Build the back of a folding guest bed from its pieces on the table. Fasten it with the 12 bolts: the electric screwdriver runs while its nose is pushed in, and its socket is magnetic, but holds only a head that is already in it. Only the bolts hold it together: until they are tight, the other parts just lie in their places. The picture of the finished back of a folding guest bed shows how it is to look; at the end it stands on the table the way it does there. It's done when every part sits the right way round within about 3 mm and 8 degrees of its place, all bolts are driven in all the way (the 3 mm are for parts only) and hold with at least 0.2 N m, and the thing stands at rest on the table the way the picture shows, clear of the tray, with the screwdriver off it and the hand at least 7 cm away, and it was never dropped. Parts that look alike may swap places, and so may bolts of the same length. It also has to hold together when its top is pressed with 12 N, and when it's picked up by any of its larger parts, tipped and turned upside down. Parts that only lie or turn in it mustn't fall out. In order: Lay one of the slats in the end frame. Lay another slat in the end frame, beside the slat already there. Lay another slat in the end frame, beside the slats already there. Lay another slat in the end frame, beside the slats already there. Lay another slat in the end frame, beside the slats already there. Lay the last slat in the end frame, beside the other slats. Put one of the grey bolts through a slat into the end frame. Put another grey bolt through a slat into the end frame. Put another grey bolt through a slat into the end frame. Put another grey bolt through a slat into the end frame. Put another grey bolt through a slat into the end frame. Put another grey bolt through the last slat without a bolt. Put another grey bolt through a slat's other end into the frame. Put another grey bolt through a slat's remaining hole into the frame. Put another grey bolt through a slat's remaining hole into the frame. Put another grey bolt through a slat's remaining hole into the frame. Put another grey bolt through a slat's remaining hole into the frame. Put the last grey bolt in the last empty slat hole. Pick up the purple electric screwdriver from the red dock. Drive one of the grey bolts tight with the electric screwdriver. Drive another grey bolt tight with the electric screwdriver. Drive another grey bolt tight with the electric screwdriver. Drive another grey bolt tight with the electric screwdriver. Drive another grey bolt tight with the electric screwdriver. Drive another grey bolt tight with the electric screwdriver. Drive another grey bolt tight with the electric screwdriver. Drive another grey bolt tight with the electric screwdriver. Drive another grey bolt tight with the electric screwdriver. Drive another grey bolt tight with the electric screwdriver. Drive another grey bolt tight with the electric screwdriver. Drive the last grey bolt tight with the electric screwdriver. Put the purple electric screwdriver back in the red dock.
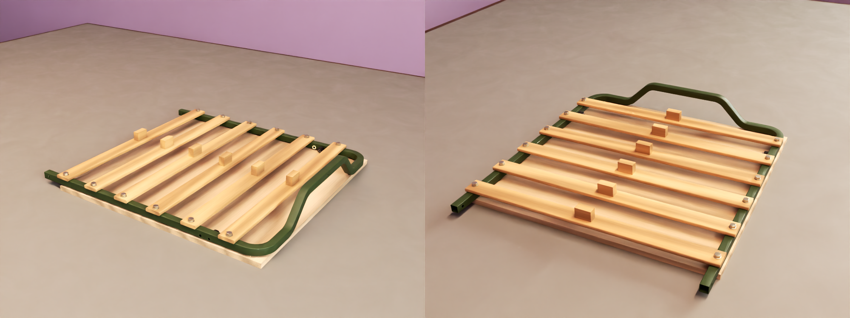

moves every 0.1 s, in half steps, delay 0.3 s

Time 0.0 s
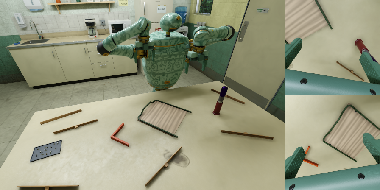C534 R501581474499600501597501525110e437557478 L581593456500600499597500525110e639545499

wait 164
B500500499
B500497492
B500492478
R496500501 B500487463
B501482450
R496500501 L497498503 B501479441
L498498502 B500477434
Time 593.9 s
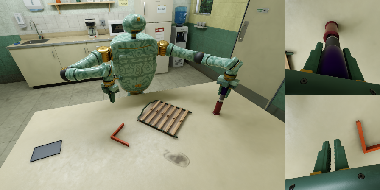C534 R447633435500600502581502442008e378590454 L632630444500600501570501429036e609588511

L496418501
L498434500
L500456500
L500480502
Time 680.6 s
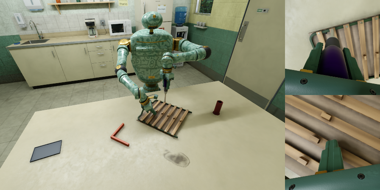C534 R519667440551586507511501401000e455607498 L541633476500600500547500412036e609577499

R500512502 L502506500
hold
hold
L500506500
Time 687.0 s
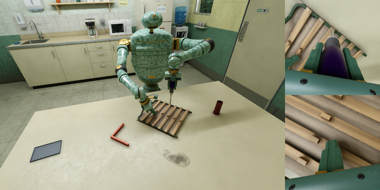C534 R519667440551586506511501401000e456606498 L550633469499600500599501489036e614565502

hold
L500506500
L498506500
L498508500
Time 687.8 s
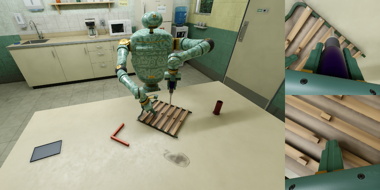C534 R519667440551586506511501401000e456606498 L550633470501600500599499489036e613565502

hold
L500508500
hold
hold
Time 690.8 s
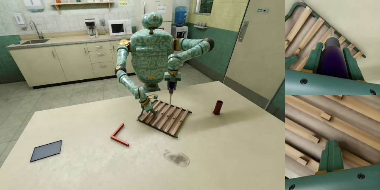C534 R519667440551586506511501401000e455607498 L550634469500600500599500489036e613564501

L502488502
L502480500
L505472497
L512476491
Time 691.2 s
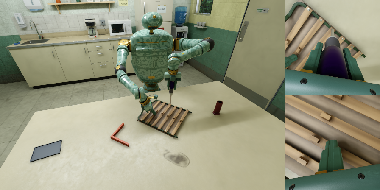C534 R519667440551586506511501401000e454607498 L550633470500600499599500489036e613563502

L526484480
L541494472
L539504475
L527510482
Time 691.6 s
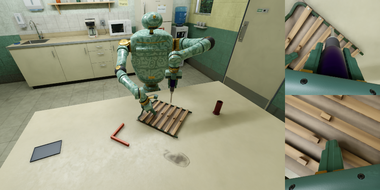C534 R519667440551586506511501401000e454607498 L552628468500600500599500489036e614561503

L514510489
L505506497
L500502500
L500500500
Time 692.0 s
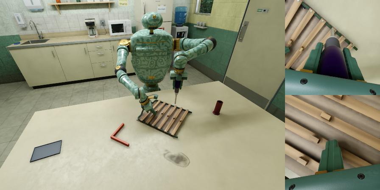C534 R519667440551586506511501401000e454607498 L559630463500600500599500489036e617564504

hold
hold
hold
hold
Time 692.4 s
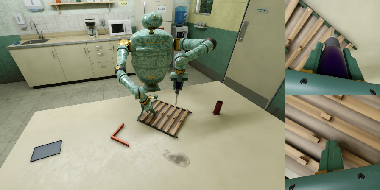C534 R519667440551586506511501401000e454607498 L560631463500600500599500489036e617564504

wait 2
L500500500
L500504498
L500506498
L500506500
L500508500
hold
L500506500502508500500
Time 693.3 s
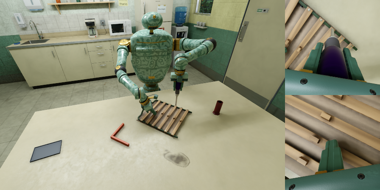C534 R519667440551586506511501401000e454607498 L560631463500600500599500489036e617564504

L500506502500522500500
L502506502500534502500
L500506500502536502500
L500506500502536500500
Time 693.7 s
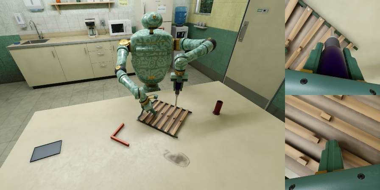C534 R519667440551586506511501401000e455607498 L559632463501600500599499484036e617565504

L498504502502538500500
L500506502502538500500
L500506500502536500500
L500506500502536500500
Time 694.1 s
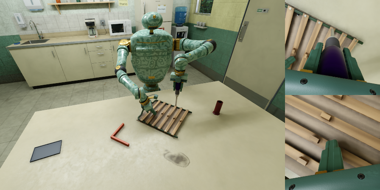C534 R519667440551586506511501401000e454607498 L560632463501600500591499458036e618568504

L500506500502538500500
L502506502500538500500
L502508502500536500500
L502506500502536500500
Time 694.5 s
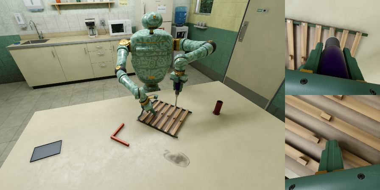C534 R519667440551586506511501401000e455607498 L560632463501600500576499435036e618570503

L500506500502536500500
L500506500500528500500
L500506500500514500500
hold
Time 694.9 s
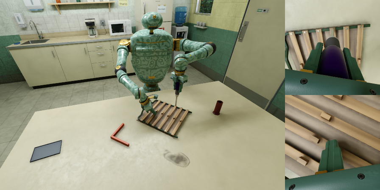C534 R519667440551586506511501401000e455607498 L560632463501600500555500416036e619572504

hold
hold
hold
hold
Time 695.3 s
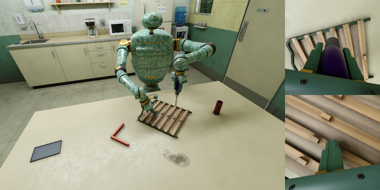C534 R519667440551586506511501401000e455607498 L560633463501600500547499412036e619573503

hold
L502508500
hold
L500506500
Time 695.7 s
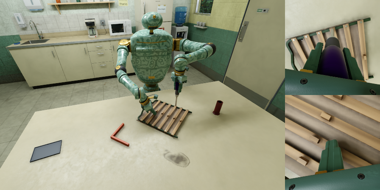C534 R519667440551586506511501401000e455607498 L560633463501600500547499412036e619573503

hold
hold
hold
L502508500
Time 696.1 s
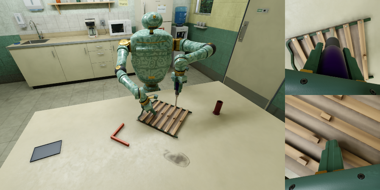C534 R519667440551586506511501401000e455607498 L560633463501600500547499412036e619573503

hold
hold
L500506500
hold
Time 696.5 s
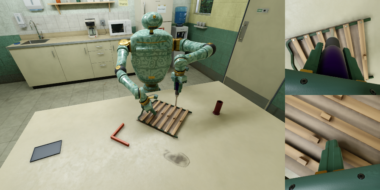C534 R519667440551586506511501401000e455607498 L560633463501600500547499412036e619573504

hold
hold
L500508500
hold
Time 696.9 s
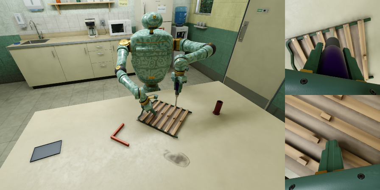C534 R519667440551586506511501401000e455607498 L560633463501600500547499412036e619573504

hold
hold
hold
hold
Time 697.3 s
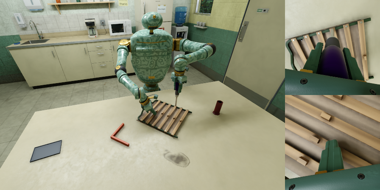C534 R519667440551586506511501401000e455607498 L560633463501600500547499412036e619573503

hold
hold
L502508500
hold
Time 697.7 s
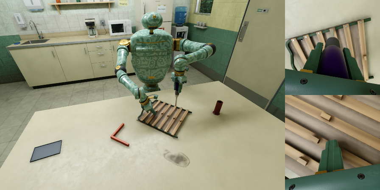C534 R519667440551586506511501401000e455607498 L560633463501600500547499412036e619573503

hold
L500506500
hold
hold
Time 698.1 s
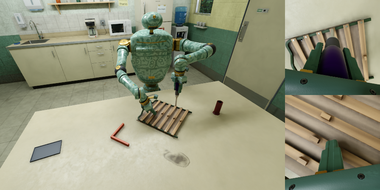C534 R519667440551586506511501401000e455607498 L560634463501600500547499412036e619573504

L500508500
hold
hold
hold
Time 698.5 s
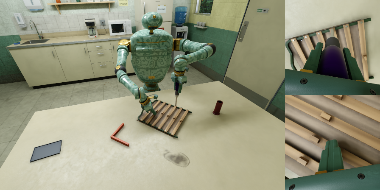C534 R519667440551586506511501401000e455607498 L560634463501600500547499412036e619573503

hold
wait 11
L502504500
L502498500
L502490500
